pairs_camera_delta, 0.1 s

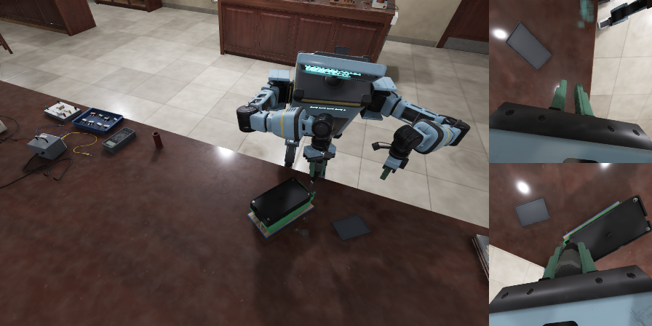R 289 38 1003, 4 83 56, -97 17 -18, 29. L 595 51 1061, -1 70 71, 61 -56 56, 16. Base. Camera 1009, 1 -70 -72

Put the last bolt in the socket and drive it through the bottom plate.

R: position x=+0 y=+1 z=+2 grip=-10 | L: position x=+0 y=+0 z=+0
